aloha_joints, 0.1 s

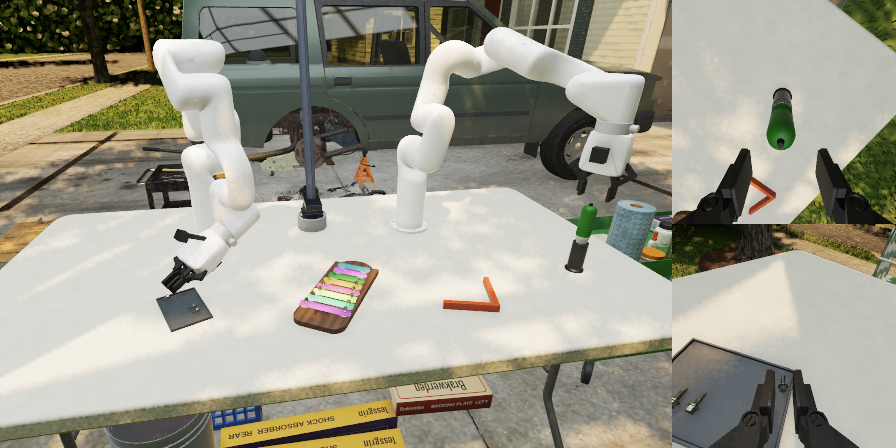R joints 31 6 -6 167 -98 61 164, 363 -390 804, 53 -72 -45, -76 -64 12, 17. L joints -98 15 58 105 -13 68 84, 424 694 999, 0 0 -100, 87 50 0, 60. Camera 1308 -144 1360, -90 16 -41, 17 99 0
[-1.712, 0.256, 1.021, 1.830, -0.235, 1.183, 1.474, 0.67, 0.535, 0.107, -0.108, 2.910, -1.712, 1.065, 2.870, 0.19]

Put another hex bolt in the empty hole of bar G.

[-1.712, 0.256, 1.021, 1.829, -0.235, 1.184, 1.474, 0.67, 0.521, 0.156, -0.121, 2.899, -1.767, 1.061, 2.915, 0.19]
